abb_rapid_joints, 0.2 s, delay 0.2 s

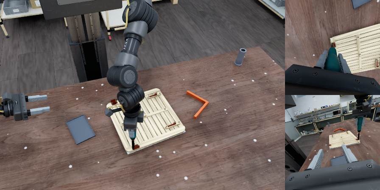R joints 52 59 -90 87 -24 55 -149, 430 -252 218, -8 97 -23, 100 9 1, 59. L joints 85 -11 -137 38 -54 30 -142, 640 62 167, 0 0 -100, -92 40 0, 34. Torso joints 874. Base. Camera 1189 -86 1007, -63 22 -74, 32 95 1
T_ROB_R: MoveAbsJ [51.8,59.0,-89.9,86.8,-23.9,55.4,-149.5], vmax, fine, tool0;
T_ROB_R: g_MoveTo 59.5;
T_ROB_L: MoveAbsJ [84.8,-11.5,-136.6,38.2,-54.0,29.9,-141.7], vmax, fine, tool0;
T_ROB_L: g_MoveTo 34.4;
Set_torso [874.5];
Set_base [0.0,0.0,0.0];

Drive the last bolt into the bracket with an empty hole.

T_ROB_R: MoveAbsJ [51.9,59.0,-89.9,86.7,-23.9,55.5,-149.5], vmax, fine, tool0;
T_ROB_L: MoveAbsJ [84.2,-11.8,-137.2,37.1,-53.6,30.6,-142.0], vmax, fine, tool0;
T_ROB_L: g_MoveTo 0.4;
